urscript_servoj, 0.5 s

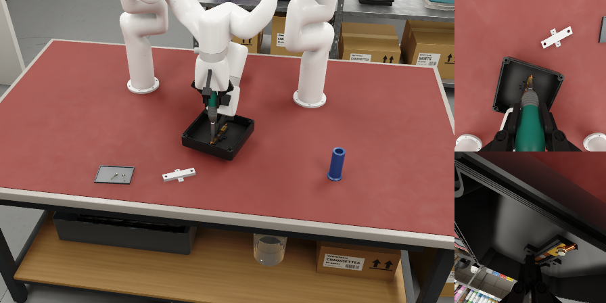R joints 21 18 39 130 -64 50 -83, 381 18 833, 50 -19 -84, -10 96 -28, 0. L joints -24 6 66 117 -6 61 45, 425 17 975, 1 -1 -100, 0 -100 1, 30. Camera 1718 254 1869, -76 -11 -64, -15 99 0
servoj([0.3639, 0.3182, 0.6744, 2.2631, -1.1085, 0.8659, -1.4571]) # right
rq_move(255) # right
servoj([-0.4177, 0.1003, 1.1568, 2.0339, -0.1029, 1.0586, 0.7849]) # left
rq_move(169) # left

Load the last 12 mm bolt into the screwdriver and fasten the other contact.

servoj([0.3672, 0.3298, 0.6698, 2.2618, -1.1220, 0.8600, -1.4441]) # right
servoj([-0.4361, 0.1133, 1.1792, 2.0480, -0.1213, 1.0447, 0.7968]) # left
rq_move(254) # left
